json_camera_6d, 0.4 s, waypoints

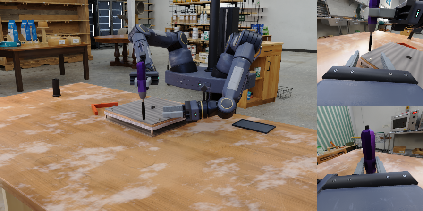R -62 -80 1142, -5 30 -95, -100 1 5, 31. L 29 25 1169, -99 7 7, 5 -28 96, 64. Base. Camera 431, 0 -96 -27
{"right": {"position": [-0.062, -0.080, 1.142], "rotation": [-0.024, -0.955, -0.295, -0.999, 0.008, 0.053], "gripper": 0.031}, "left": {"position": [0.029, 0.025, 1.169], "rotation": [-0.088, -0.959, -0.270, 0.051, -0.275, 0.960], "gripper": 0.064}, "base": [0.000, 0.000, 0.000]}

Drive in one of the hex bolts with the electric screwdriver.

{"right": {"position": [-0.064, -0.078, 1.142], "rotation": [-0.004, -0.953, -0.303, -0.999, -0.011, 0.050], "gripper": 0.000}, "left": {"position": [0.028, 0.025, 1.169], "rotation": [-0.092, -0.959, -0.269, 0.050, -0.274, 0.960], "gripper": 0.064}, "base": [0.000, 0.000, -0.001]}
